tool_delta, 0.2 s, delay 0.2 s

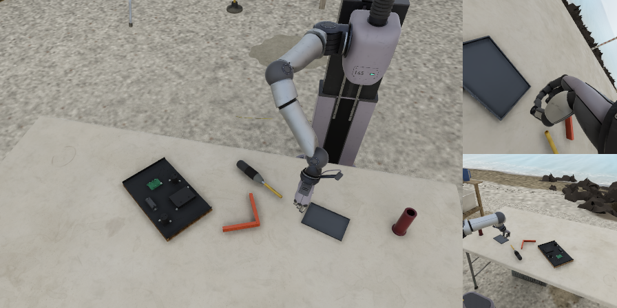R 240 1074 689, 6 98 20, -48 20 -86, 0, tips 15 34 90, 16 45 91, 5 37 57, -8 35 51. Base. Camera 1125, -1 76 65, 100 1 0

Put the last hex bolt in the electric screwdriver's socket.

R440519498507504528500t500501499i500498499m500500500r500500500
